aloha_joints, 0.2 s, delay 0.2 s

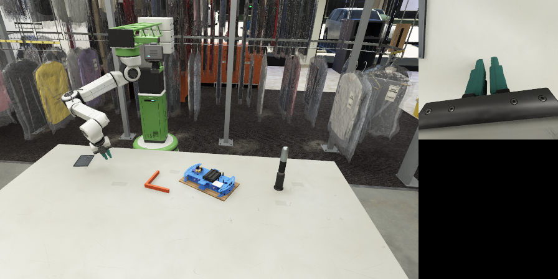R joints 54 72 -98 109 92 -99 28, 736 -27 62, -40 6 -92, -46 85 25, 12. Torso joints 393. Base. Camera 1905 609 810, -88 -6 -46, -8 100 2
[0.945, 1.250, -1.714, 1.909, 1.599, -1.720, 0.482, 0.13, 0.393, 0.000, 0.000, 0.000]

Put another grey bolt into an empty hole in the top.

[1.065, 1.354, -1.886, 2.070, 1.343, -1.737, 0.164, 0.13, 0.391, 0.000, 0.000, 0.000]
